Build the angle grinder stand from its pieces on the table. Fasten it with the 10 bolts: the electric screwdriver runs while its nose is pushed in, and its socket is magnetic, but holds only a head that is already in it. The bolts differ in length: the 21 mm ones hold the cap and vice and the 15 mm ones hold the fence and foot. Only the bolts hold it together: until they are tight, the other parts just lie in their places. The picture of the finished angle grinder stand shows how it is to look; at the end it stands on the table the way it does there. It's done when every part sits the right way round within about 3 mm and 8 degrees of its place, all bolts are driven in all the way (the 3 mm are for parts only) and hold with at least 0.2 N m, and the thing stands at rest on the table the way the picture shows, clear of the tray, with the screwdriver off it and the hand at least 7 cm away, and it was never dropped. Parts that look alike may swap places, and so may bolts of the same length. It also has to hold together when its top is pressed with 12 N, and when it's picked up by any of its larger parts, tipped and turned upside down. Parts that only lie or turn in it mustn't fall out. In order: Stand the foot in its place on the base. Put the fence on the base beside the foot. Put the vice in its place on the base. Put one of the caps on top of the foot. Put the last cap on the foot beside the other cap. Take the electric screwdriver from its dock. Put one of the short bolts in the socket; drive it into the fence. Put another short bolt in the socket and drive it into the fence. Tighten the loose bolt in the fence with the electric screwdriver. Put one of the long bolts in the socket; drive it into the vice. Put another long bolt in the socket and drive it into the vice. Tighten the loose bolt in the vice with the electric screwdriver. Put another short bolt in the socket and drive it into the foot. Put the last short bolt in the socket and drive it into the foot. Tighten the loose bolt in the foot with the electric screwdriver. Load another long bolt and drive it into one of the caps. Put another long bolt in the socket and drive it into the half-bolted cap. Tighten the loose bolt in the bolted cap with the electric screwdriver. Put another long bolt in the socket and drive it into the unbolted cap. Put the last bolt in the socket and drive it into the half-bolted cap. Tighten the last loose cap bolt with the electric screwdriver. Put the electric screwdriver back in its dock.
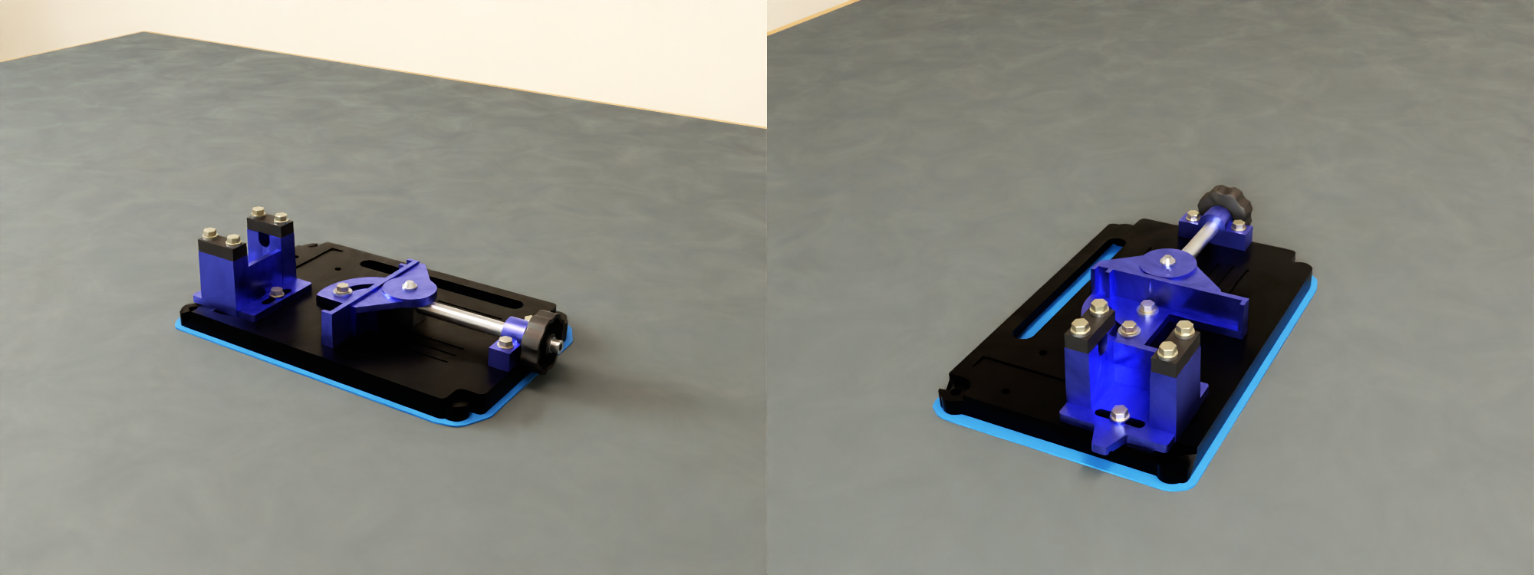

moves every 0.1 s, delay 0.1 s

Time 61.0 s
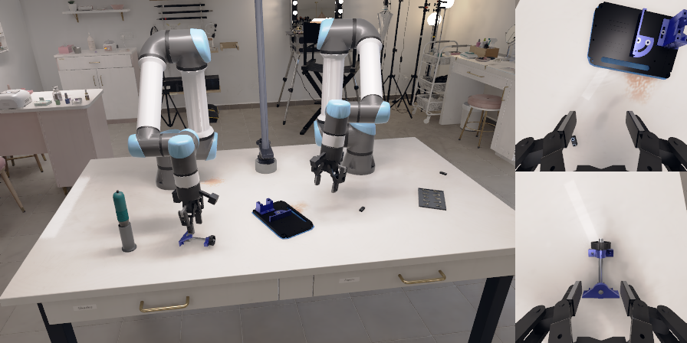C526 R446682524505600499472500404056 L562668562489599492433498574070

L544494508504494495500
L545494508504493495500
L543493508503493495500
L539493507503494496500
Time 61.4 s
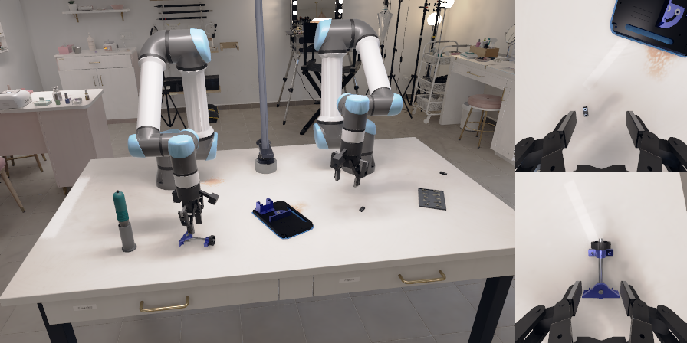C526 R446681524505600498472500404056 L583665567496600496425499566070

L533494506503496497500
L523496504502497497500
L512498501
L505499500
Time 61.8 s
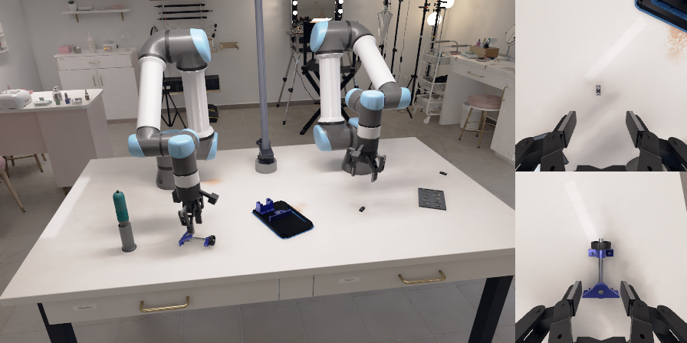C526 R446681524505600498472500404056 L595663570499600499421500562070

hold
hold
hold
hold
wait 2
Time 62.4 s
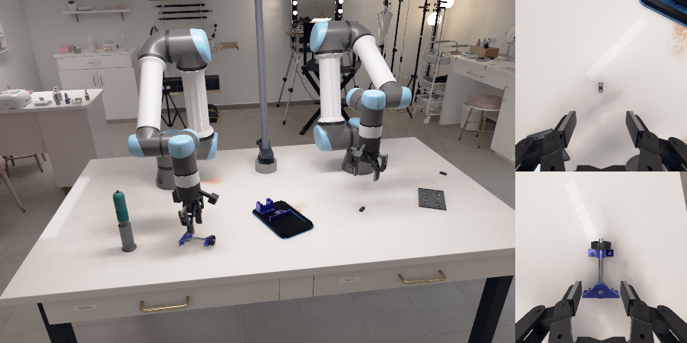C526 R446681524505600498472500404056 L596662570500600499421500561070

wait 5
R500501500500500500463
R501504500
R501507500
R501510500
R501513500
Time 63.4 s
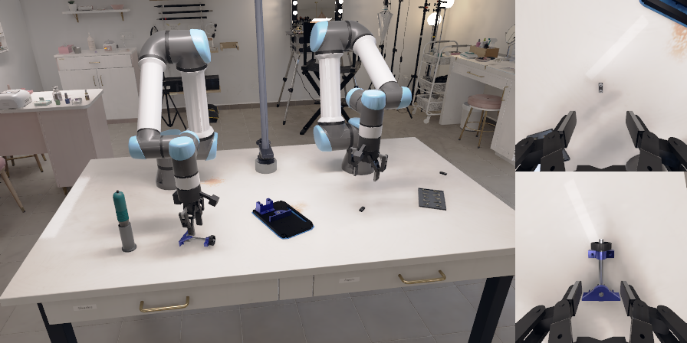C526 R447684524505600499472500404056 L596662570500600499421500561070

R501515500
R501515499
R501514499
R501512500
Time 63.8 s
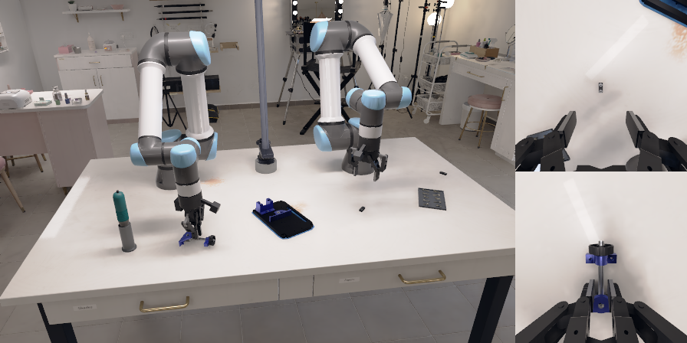C526 R447691524505600499472500404019 L596662570500600499421500561070

R501508500
R500504500
hold
R500500500
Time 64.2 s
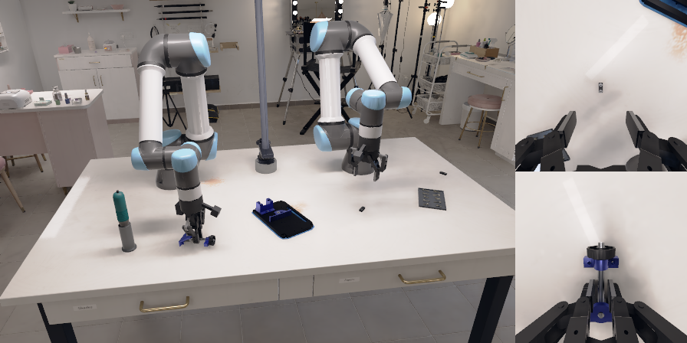C526 R448693524505600498472500404019 L596662570500600499421500561070

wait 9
R500500500500500500481
hold
hold
hold
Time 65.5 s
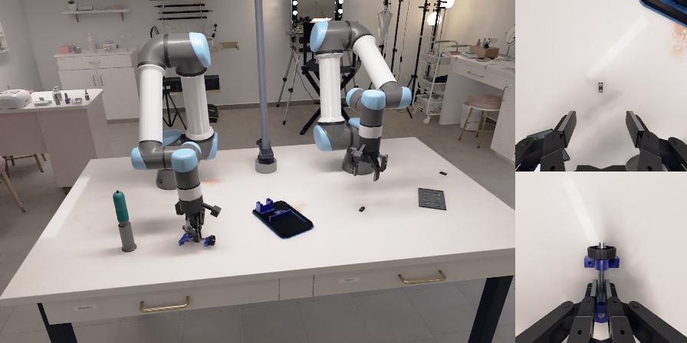C526 R447693524505600498472500404009 L596662570500600499421500561070

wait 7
R500499500
R500495500
R501489500
R505481501500502500500
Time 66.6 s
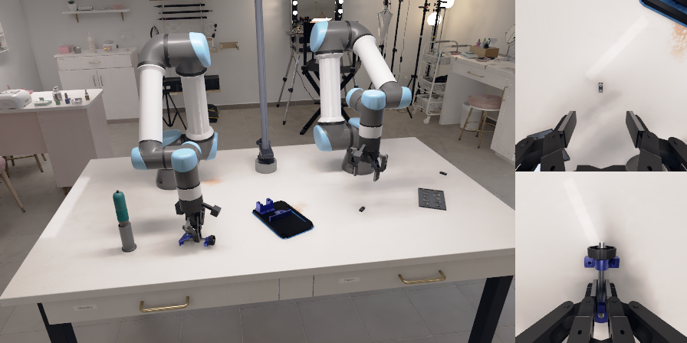C526 R448692524505600498472500404009 L596662570500600499421500561070

R513477502500504500500
R523476504501506501500
R533479507501508501500
R542483508501510501500
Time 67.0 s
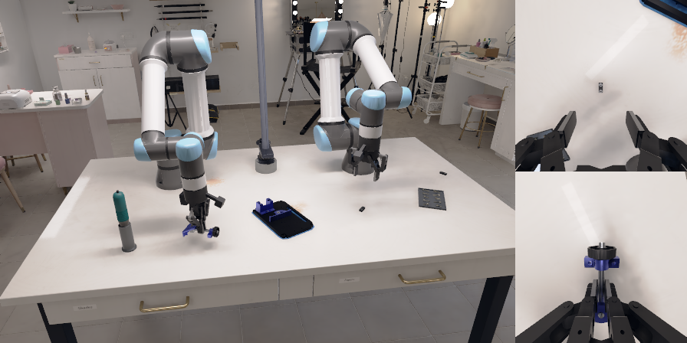C526 R453683525505600498467500406009 L596662570500600500421500561070

R548487509501512500500
R550490509501513500500
R550491508501513500500
R549493507501513500500
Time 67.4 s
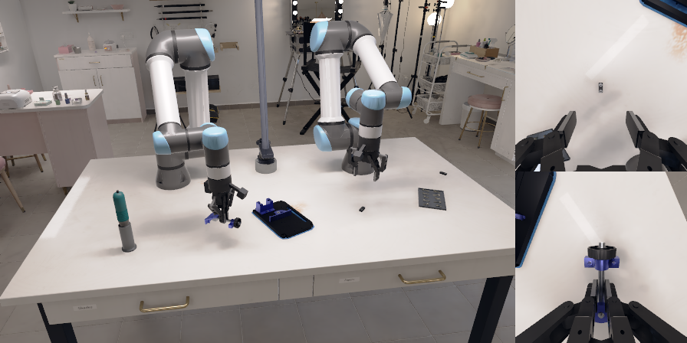C526 R475677530503600499449500414009 L596662570500600500421500561070

R551495507500514500500
R550499508500513500500
R551501508500513500500
R551503509501513500500
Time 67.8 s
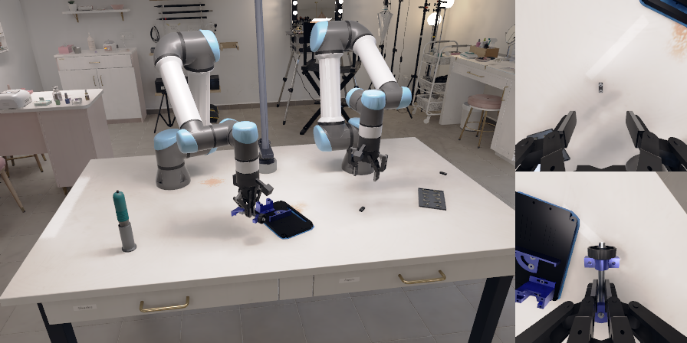C526 R497675534501600499432500426009 L596662570500600500421500561070

R549505510501513500500
R549509509501513500500
R544512507500511500500
R536515506500509500500
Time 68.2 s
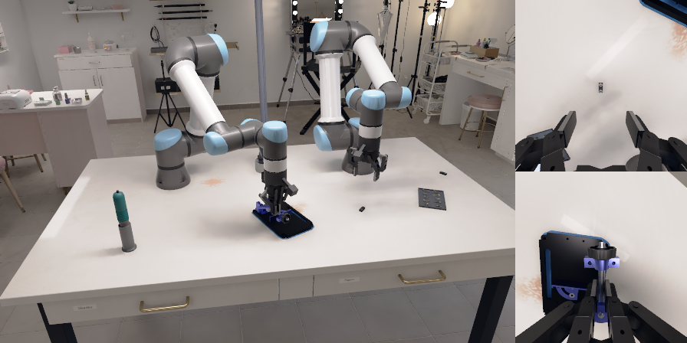C526 R516677539500600500421500439009 L596662570500600499421500561070

R525516504500507499500
R514518503
R505515501500501499500
R501510500
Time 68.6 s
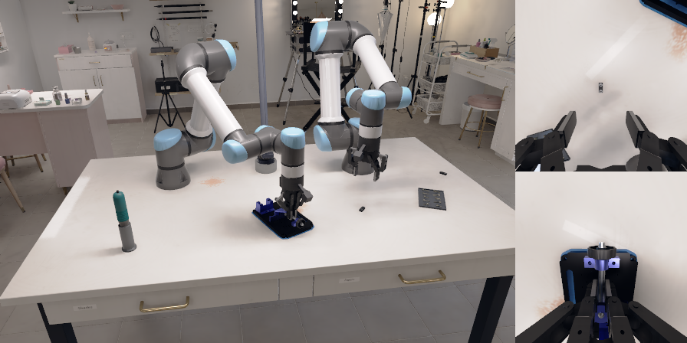C526 R528685541500600500415500448009 L596662570500600499421500561070

R500505500
R500502500
hold
hold
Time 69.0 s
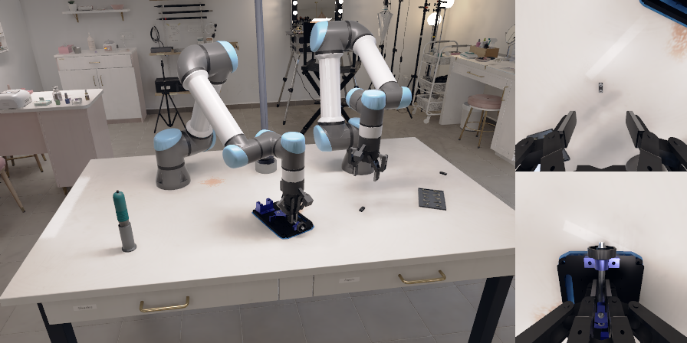C526 R528688542501600500414501448009 L596662570500600499421500561070

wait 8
R500500500
R500501500
R500503500500500499500
R500504500501500498500
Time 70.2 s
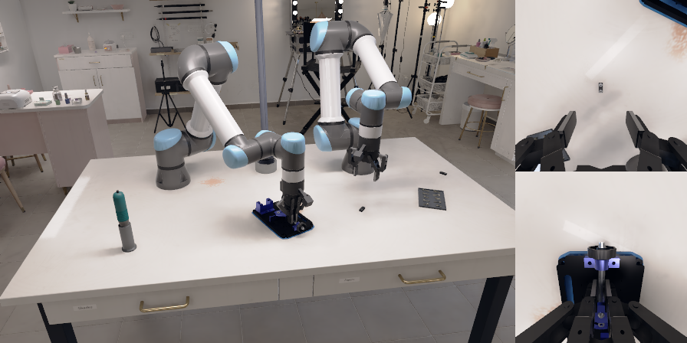C526 R528688542501600500414501448009 L596662570500600499421500561070

R500503500
R500502501
R499502501
R499502501
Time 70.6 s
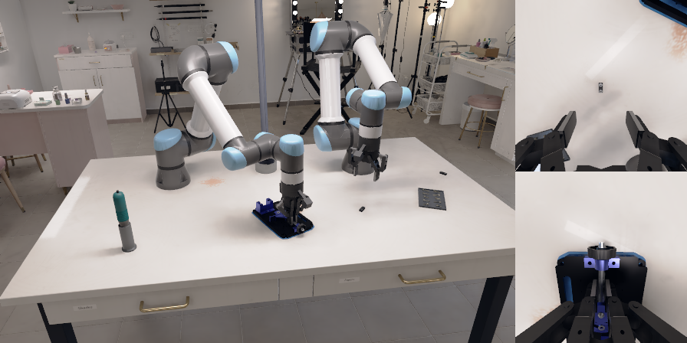C526 R528690542502600501415502448009 L596662570500600499421500561070

R500502501
R500502500
R500502500
R500500500
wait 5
R500500500500500500514
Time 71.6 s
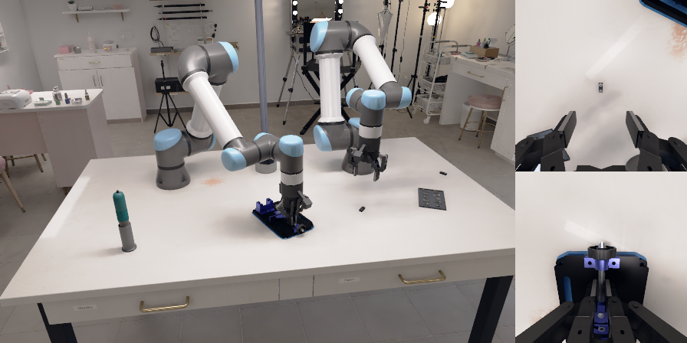C526 R528690542502600501415503448009 L596662570500600499421500561070

R500500500500499500510
hold
R500500500500500500500
hold
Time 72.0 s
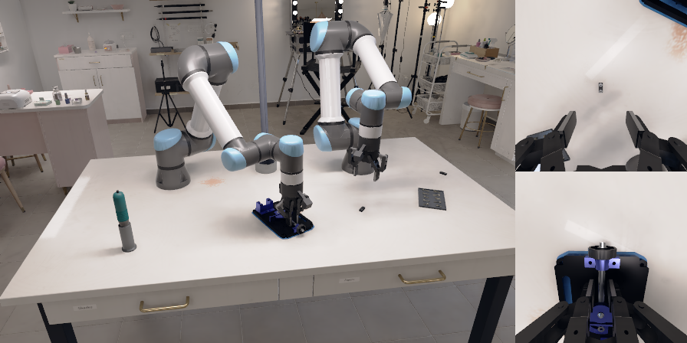C526 R528690542502600501415503448019 L596662570500600499421500561070

R499497500
R499493500
R500488500
R500484500500500500531
R500481500
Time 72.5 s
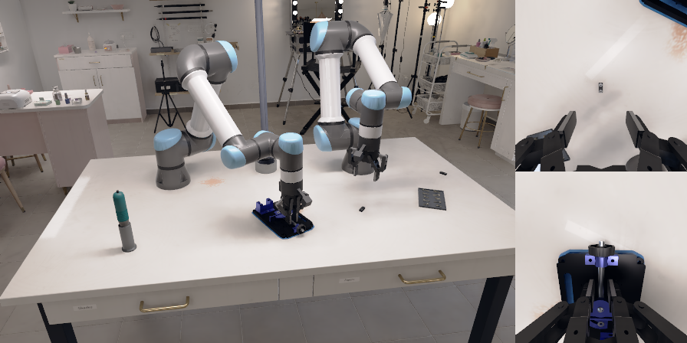C526 R528687542502600501415503448019 L596662570500600499421500561070

R500481500
R500486500
R500492500
hold
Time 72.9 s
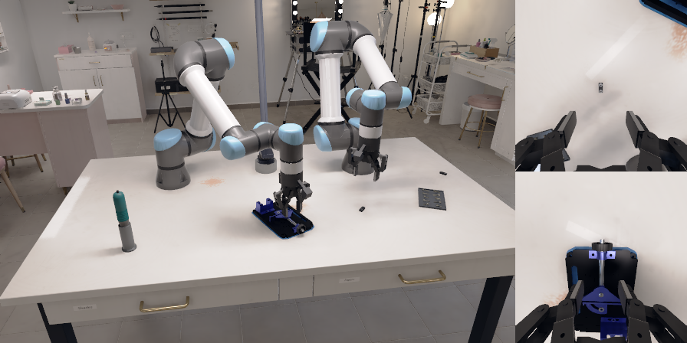C526 R528680542503600501415503448050 L596662570500600499421500561070

hold
R500500500
hold
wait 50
R500499500 L500501500500500500485
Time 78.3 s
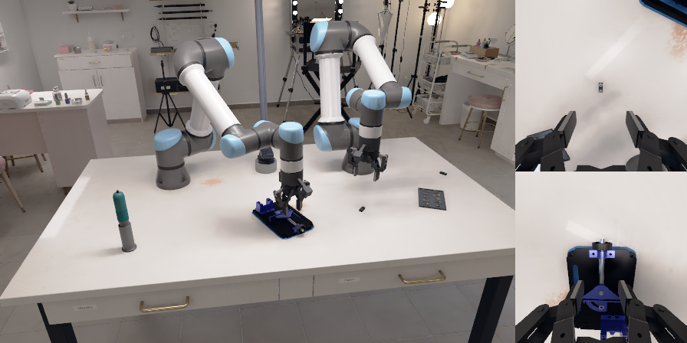C526 R528679542502600501415503448050 L596662570500600499421500561070

R499495500 L500506500
R498491500 L500513500
R492487499 L500524500
R483484498 L500532500
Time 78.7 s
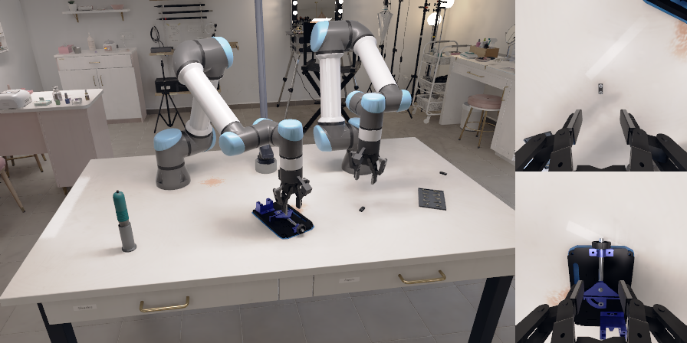C526 R526675542503600501415503448050 L596668570500600500421500561055

R470484497 L500535500
R461486496 L500532499
R454489495500500501500 L500522498
R451490496 L500513499
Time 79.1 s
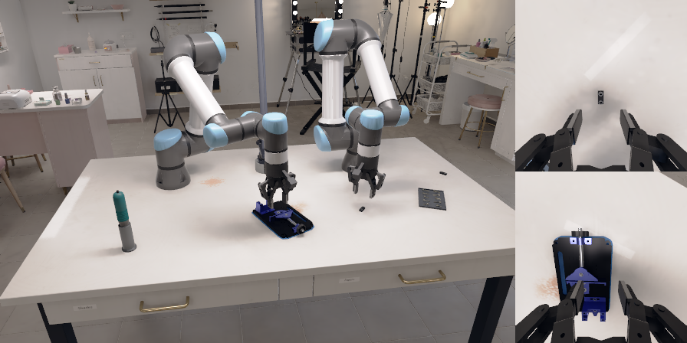C526 R510669540503600501415503448050 L596681569500600500421500561055

R449491497
R449492497
R450491498
R450489498
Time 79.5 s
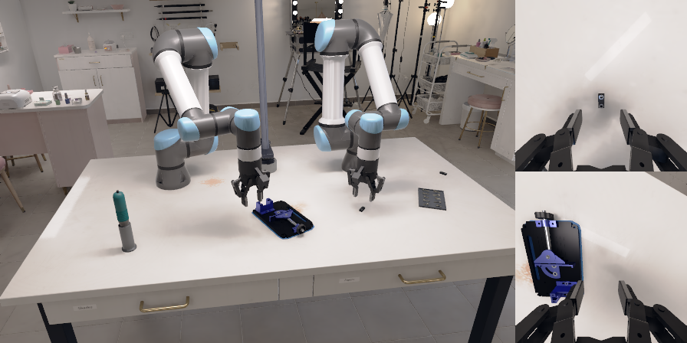C526 R489665537503600500415502448050 L596683569500600500421500561055

R451489497500500502500
R451491496
R451491495
R452491495
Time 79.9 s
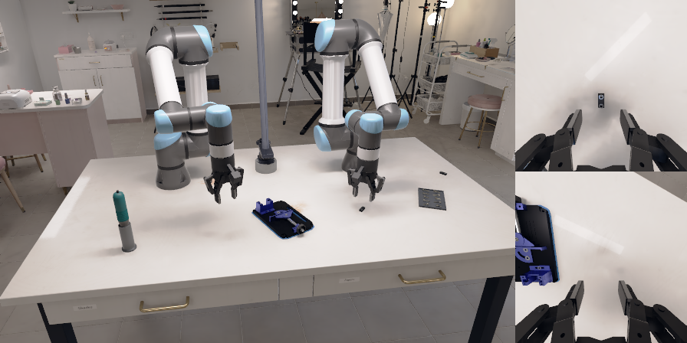C526 R467661535502600500415502448050 L596683569500600499421500561055

R455492495
R462493495
R475495496
R485497498
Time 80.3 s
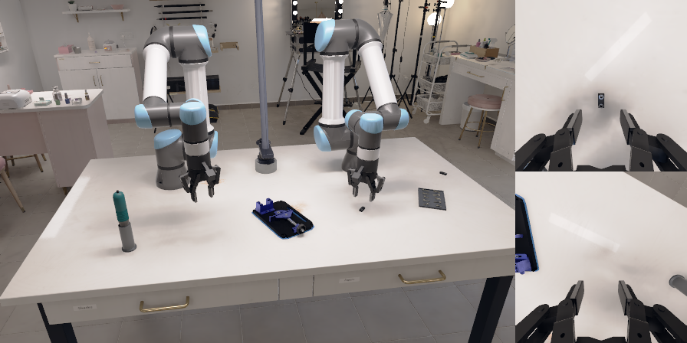C526 R452658533502600500415501448050 L596683569500600499421500561055

hold
R498500500
L500501500
R500500500
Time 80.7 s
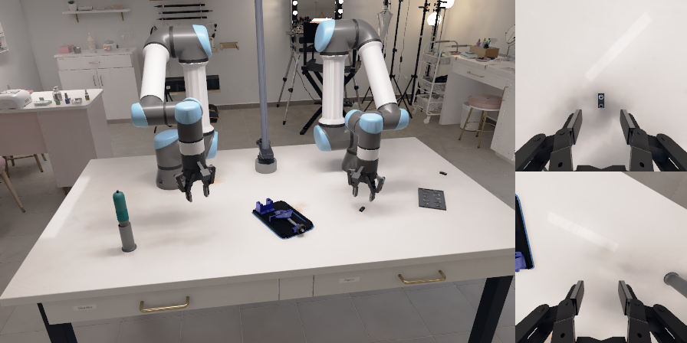C526 R450658532501600500415501448050 L596683569500600499421500561055

hold
hold
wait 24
L500500500500500500467
L499501500
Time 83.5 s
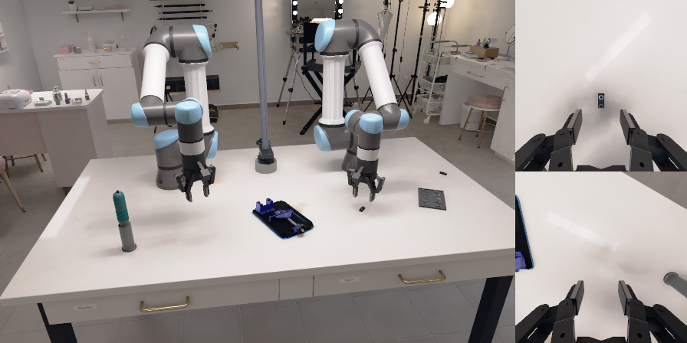C526 R450658532501600500415501448050 L596683569500600499421500561055

L499503500
L500507500
L501511500
L501513500
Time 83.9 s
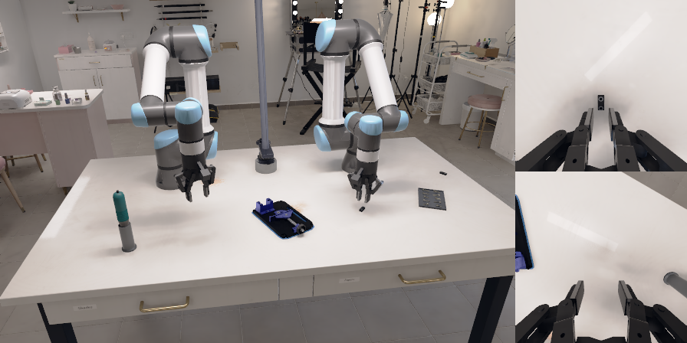C526 R450658532501600500415501448050 L596685569500600500421500561022

L500514500
L500514501
L499513501
L500510501
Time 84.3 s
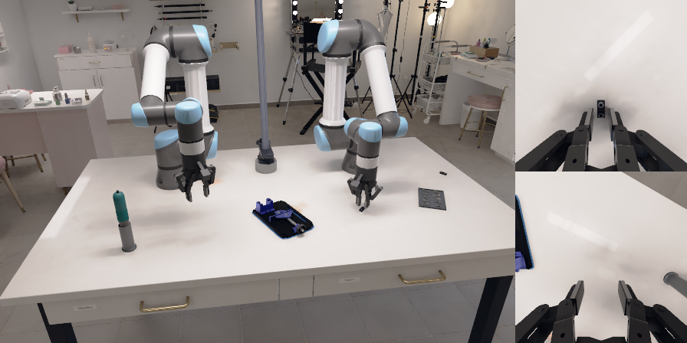C526 R450658532501600500415501448050 L596692570500600500421500561022

L500507500
L500504500
hold
hold
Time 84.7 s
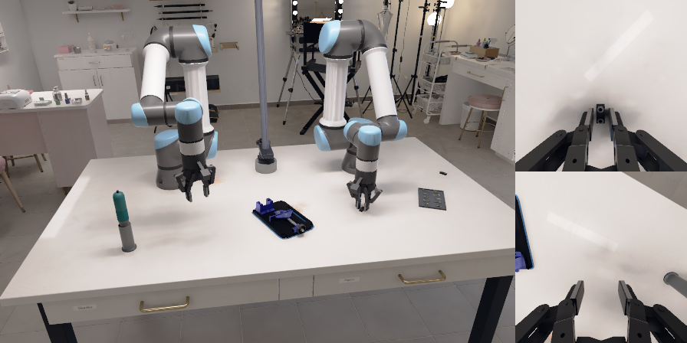C526 R450658532501600500415501448050 L596694570500600500421500561022

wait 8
L500500500500500500478
hold
hold
hold
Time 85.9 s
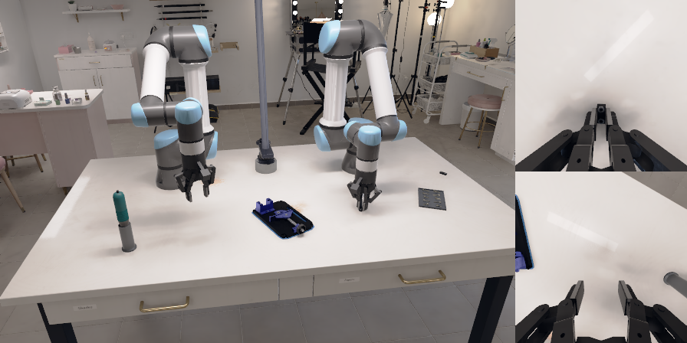C526 R450658532501600500415501448050 L596694570500600499421500561012

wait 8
L501496500
L500492500
L497485500500502500500
L492480500500505500500
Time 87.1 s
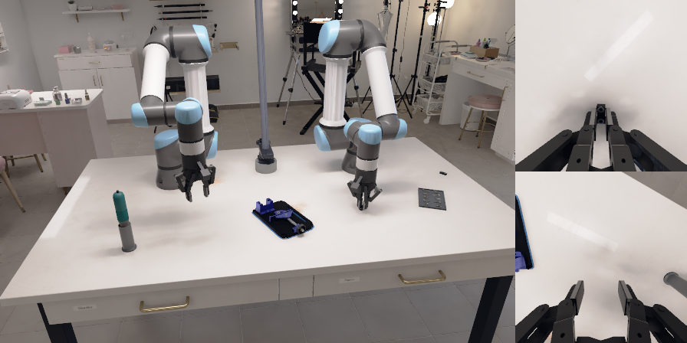C526 R450658532501600500415501448050 L596691570500600499421500562012

L482480500500511500500
L472484501501518500500
L462487501501524500500
L455490502500528500500
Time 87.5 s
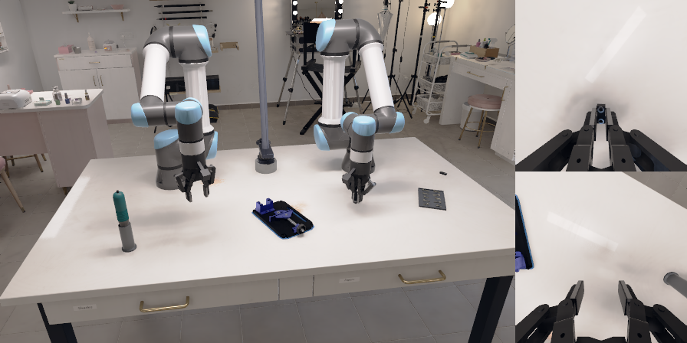C526 R450658532501600500415501448050 L589684570500600499432501573012

L452492503500531501500
L453493503501531501500
L452493503501531501500
L451493503500530501500
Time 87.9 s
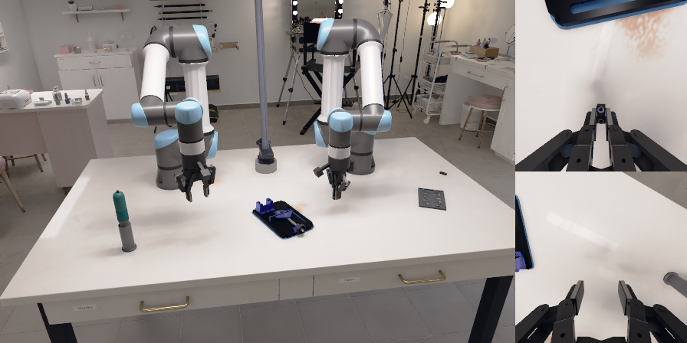C526 R450658532501600500415501448050 L569680570501600500470500595012

L451493502500531502500
L452493502500531502500
L452493502501530501500
L452493502500530501500
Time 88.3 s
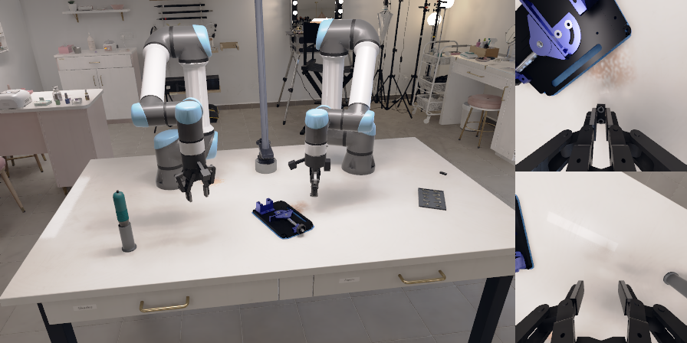C526 R450658532501600500415501448050 L548677570501600500516500599012

L452493502500531501500
L452492502500530501500
L453492502501530501500
L456494502501529501500
